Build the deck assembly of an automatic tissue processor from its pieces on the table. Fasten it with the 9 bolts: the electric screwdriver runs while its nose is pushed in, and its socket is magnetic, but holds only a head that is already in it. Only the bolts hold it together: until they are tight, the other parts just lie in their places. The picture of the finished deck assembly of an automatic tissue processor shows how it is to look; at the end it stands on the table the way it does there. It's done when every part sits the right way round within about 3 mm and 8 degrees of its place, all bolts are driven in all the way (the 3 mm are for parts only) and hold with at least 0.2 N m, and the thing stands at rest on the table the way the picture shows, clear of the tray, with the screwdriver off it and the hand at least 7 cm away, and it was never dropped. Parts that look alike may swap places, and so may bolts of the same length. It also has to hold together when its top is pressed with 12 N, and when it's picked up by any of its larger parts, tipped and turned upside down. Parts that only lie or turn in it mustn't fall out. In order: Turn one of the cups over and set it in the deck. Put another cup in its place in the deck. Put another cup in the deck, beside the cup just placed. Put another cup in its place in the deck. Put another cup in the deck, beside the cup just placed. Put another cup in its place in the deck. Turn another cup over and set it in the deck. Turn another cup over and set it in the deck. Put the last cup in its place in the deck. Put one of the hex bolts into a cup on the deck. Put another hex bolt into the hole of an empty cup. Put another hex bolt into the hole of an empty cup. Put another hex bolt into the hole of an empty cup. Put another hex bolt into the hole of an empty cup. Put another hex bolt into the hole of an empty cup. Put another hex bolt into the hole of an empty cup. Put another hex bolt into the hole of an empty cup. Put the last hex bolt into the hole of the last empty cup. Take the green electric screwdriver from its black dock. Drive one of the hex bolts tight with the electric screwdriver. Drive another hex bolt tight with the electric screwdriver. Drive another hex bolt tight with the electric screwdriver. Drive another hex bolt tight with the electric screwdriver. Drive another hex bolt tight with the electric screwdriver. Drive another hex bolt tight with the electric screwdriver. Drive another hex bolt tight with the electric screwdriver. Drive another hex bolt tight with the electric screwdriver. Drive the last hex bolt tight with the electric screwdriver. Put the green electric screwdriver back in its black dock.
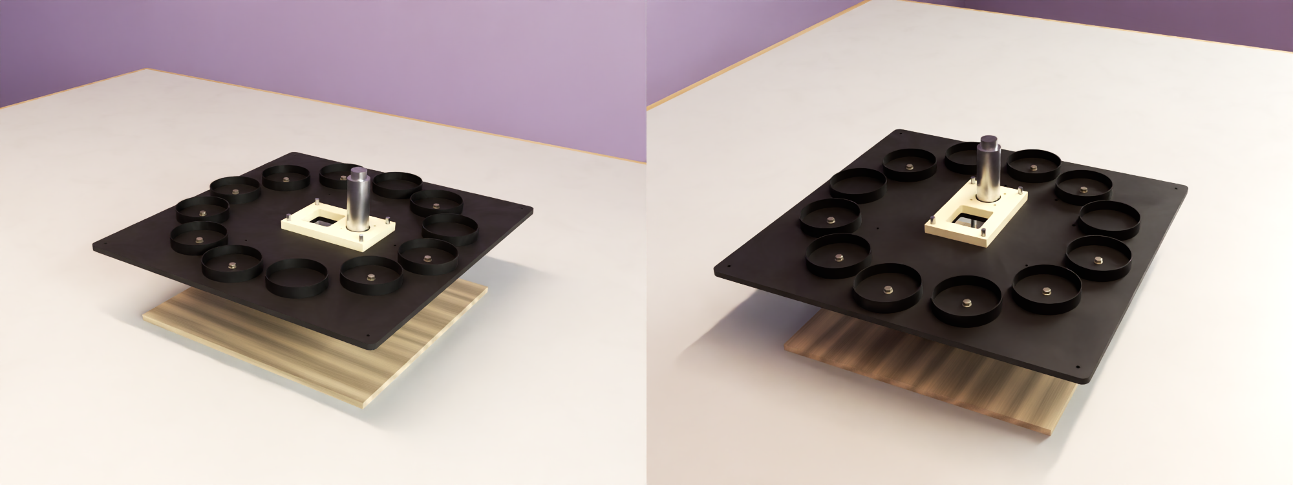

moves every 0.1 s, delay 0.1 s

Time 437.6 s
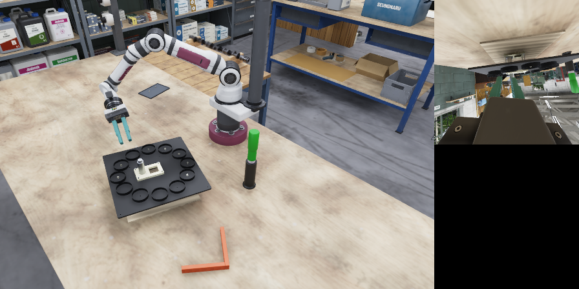C537 R418671479536546419593479529020

R499507544508516494500
R500506544507516494500
R500506544507516494500
R499506544508516494500
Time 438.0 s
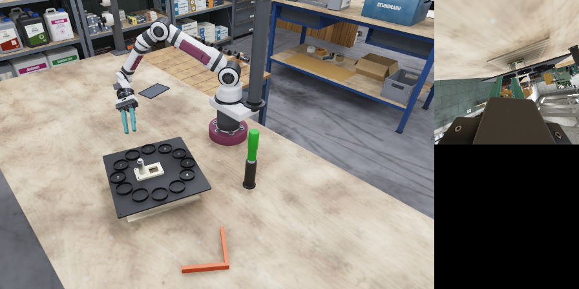C537 R418673496521551417595470506020

R499505545508516494500
R500506544508517493500
R500507543508517493500
R499508543508516494500
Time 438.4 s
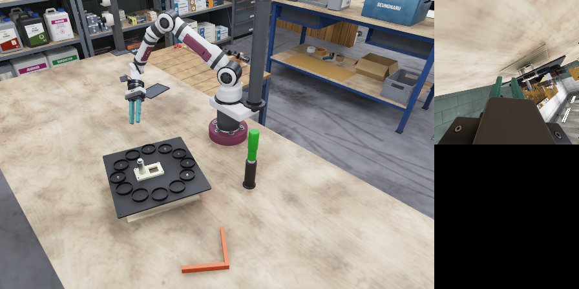C537 R418676518503560420589461475020

R499507543508516494500
R499507544507517494500
R499506544507517494500
R499506544508516493500
